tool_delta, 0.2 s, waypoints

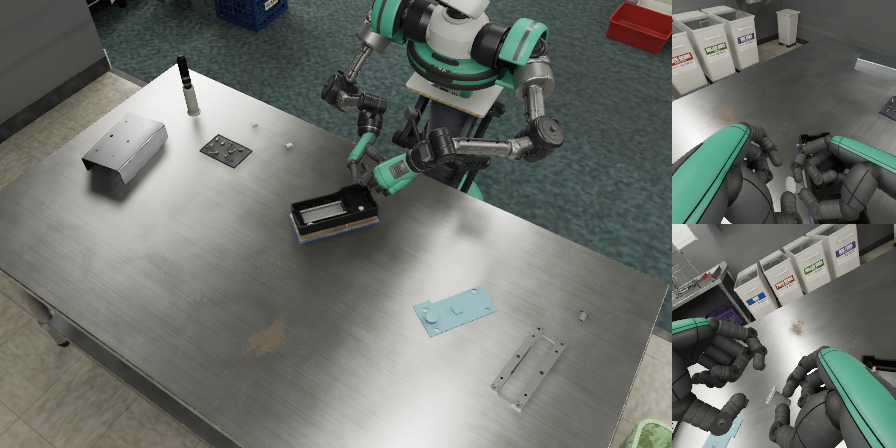R 98 1121 1054, 48 51 -71, -86 15 -48, 1, tips 18 36 106, 18 59 107, 6 44 66, -10 41 59, -21 40 53. L 100 1084 1041, -20 83 52, 86 -11 50, 18, tips 17 -24 107, 17 -70 108, 6 -44 74, -10 -40 66, -22 -39 60. Base. Camera 1349, 0 77 63, 100 1 0

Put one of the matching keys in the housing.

R500500500500500500499t500502498i500498499m500500501r500500500l501500501 L494499508498511503500t500500500i500500500m500500500r500500499l501499499 B501500500
